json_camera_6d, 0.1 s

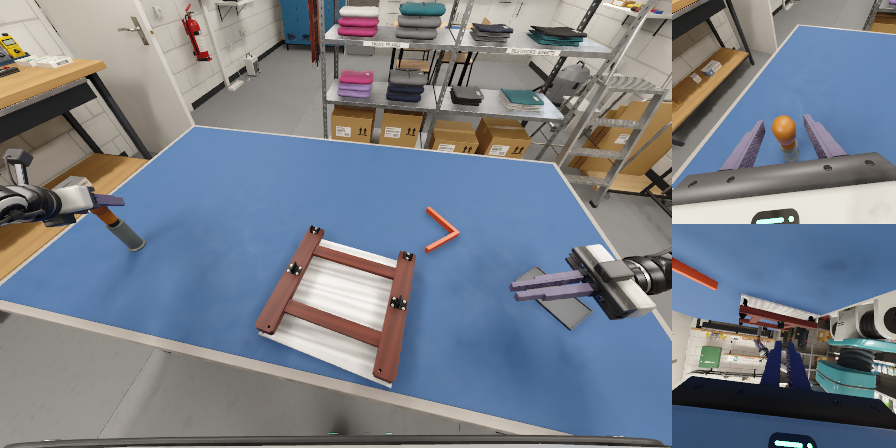R 371 135 485, -95 21 24, 0 75 -66, 10. L -616 -49 630, -25 -6 97, 94 -26 23, 72. Base. Camera 598, 0 -66 -75
{"right": {"position": [0.371, 0.135, 0.485], "rotation": [0.320, 0.625, 0.712, 0.004, 0.751, -0.661], "gripper": 0.010}, "left": {"position": [-0.616, -0.049, 0.630], "rotation": [-0.240, -0.963, -0.122, 0.937, -0.263, 0.230], "gripper": 0.072}, "base": [0.000, 0.000, 0.000]}

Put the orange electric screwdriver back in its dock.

{"right": {"position": [0.371, 0.135, 0.485], "rotation": [0.320, 0.625, 0.713, 0.005, 0.751, -0.660], "gripper": 0.010}, "left": {"position": [-0.614, -0.049, 0.628], "rotation": [-0.239, -0.963, -0.122, 0.937, -0.261, 0.232], "gripper": 0.074}, "base": [0.000, 0.000, 0.000]}
